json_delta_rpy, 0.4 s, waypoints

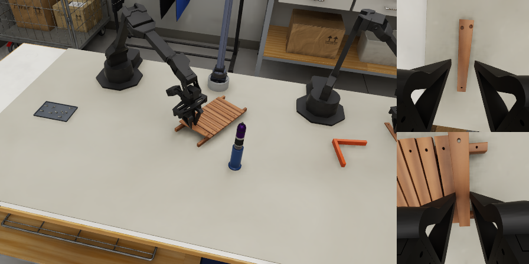R 350 -47 46, 6 10 -99, 86 -51 0, 20. L 160 770 38, 0 1 -100, 23 -97 -1, 36. Camera 1261 138 887, -72 -12 -69, -21 98 4

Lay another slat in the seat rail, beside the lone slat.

{"right": {"position": {"x": -0.4, "y": 0.4, "z": -9.3}, "rotation": {"roll": -0.1, "pitch": 0.3, "yaw": 0.1}, "grip": 0.23}, "left": {"position": {"x": 1.5, "y": -1.0, "z": -19.6}, "rotation": {"roll": 0.0, "pitch": 0.0, "yaw": 0.1}}}
